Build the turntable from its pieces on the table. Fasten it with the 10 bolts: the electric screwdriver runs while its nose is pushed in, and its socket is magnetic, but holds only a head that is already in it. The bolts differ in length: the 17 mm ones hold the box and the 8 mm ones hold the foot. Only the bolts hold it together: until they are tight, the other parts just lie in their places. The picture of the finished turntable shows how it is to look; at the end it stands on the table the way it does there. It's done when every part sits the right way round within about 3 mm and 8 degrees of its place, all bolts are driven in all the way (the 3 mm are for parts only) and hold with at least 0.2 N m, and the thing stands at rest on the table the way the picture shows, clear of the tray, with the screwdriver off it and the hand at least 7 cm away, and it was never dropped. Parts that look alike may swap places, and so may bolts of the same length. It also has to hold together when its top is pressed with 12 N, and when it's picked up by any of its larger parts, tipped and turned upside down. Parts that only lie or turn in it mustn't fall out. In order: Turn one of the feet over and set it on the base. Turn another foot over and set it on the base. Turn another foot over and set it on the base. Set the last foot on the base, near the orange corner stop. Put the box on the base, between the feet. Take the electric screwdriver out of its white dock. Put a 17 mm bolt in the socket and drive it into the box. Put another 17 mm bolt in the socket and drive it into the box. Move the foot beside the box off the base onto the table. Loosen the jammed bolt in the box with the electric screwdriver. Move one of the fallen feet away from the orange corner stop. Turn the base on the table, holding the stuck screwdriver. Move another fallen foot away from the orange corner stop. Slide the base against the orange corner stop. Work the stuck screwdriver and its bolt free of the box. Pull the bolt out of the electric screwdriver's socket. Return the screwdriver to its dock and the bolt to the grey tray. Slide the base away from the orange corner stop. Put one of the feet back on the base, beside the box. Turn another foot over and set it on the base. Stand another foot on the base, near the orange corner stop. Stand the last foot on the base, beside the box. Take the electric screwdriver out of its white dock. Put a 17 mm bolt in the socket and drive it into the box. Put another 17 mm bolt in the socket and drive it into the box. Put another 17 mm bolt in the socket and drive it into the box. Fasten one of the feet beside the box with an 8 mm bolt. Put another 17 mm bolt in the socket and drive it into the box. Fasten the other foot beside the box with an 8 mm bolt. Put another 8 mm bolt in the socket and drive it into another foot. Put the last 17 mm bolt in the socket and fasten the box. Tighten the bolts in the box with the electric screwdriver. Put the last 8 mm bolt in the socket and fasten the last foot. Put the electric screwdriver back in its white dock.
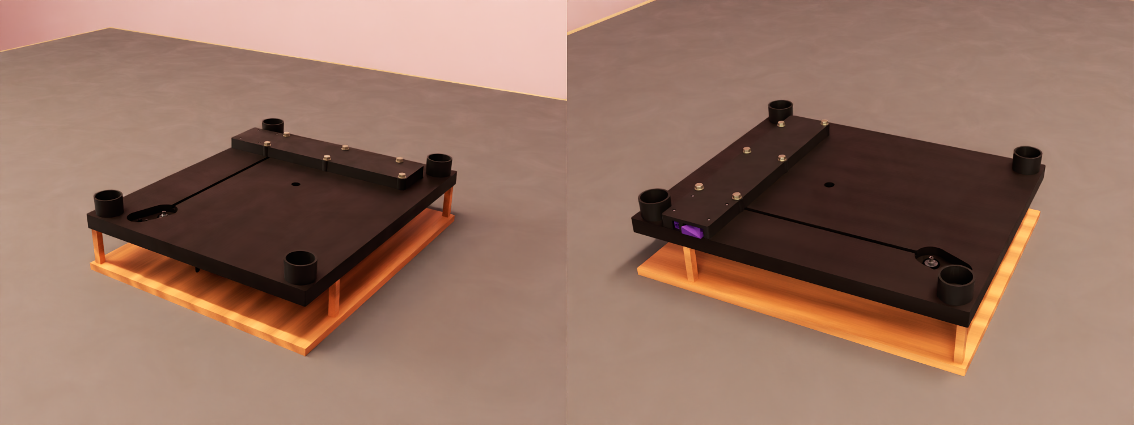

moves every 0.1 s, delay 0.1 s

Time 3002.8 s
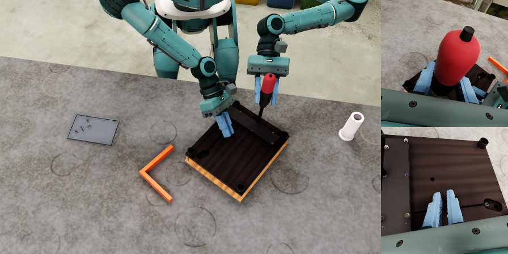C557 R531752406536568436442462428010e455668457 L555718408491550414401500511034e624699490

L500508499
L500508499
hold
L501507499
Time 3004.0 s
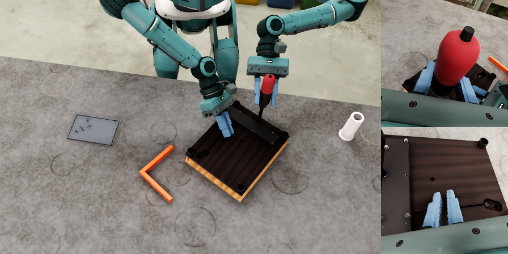C557 R531752406536568436442462428010e455668457 L555719408491550414401500511034e625700490

hold
hold
hold
hold
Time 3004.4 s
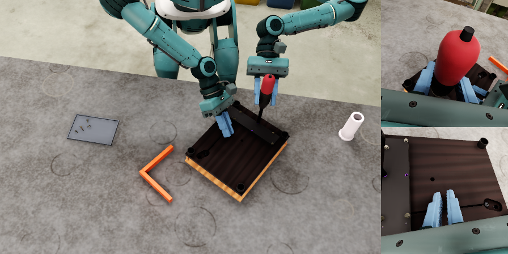C557 R531752406536568436442462428010e455668457 L554719408491550414401500511034e624700490

hold
hold
hold
hold
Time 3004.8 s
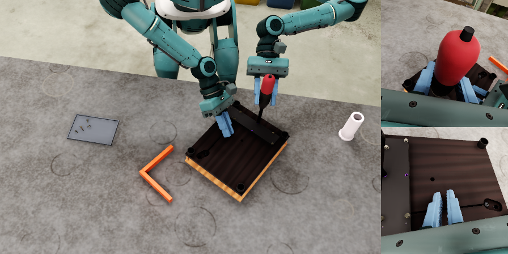C557 R531752406536568436442462428010e455668457 L554719408491550414401500511034e624700490

hold
hold
L501507499
hold
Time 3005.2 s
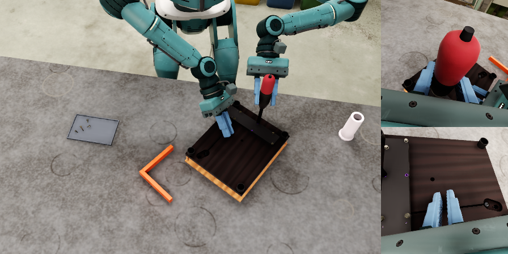C557 R531752406536568436442462428010e455668457 L554720408491550414401500511034e624700490

hold
hold
L500506499501499500500
hold
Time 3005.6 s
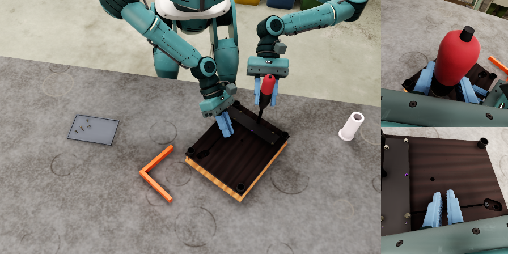C557 R531752406536568436442462428010e455668457 L555720408491550414401500510034e625700490

L500507499
hold
hold
hold
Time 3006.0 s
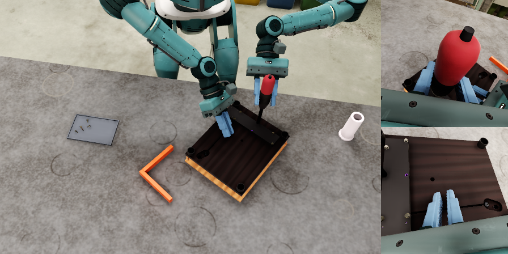C557 R531752406536568436442462428010e455668457 L555720408492550414400500510034e624700490

hold
hold
hold
hold
